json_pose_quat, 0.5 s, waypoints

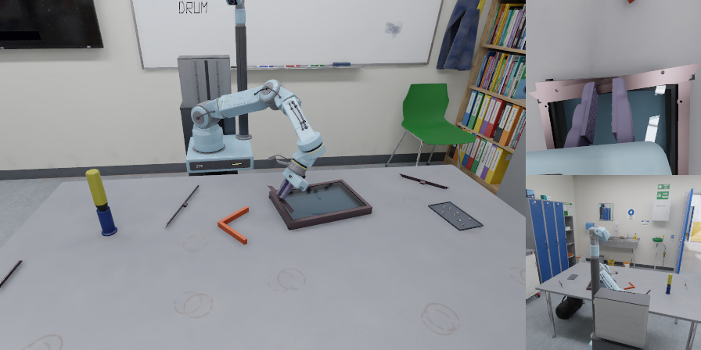R 637 267 834, 16 -55 -82, -96 -28 0, 16. Base. Camera 1561 88 1414, -87 11 -48, 12 99 0
{"arm": {"position": [0.637, 0.267, 0.834], "rotation": [0.179, 0.762, -0.573, 0.242], "gripper": 0.016}, "base": [0.000, 0.000, 0.000]}

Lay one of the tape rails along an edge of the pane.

{"arm": {"position": [0.639, 0.282, 0.829], "rotation": [0.192, 0.733, -0.610, 0.231], "gripper": 0.000}}
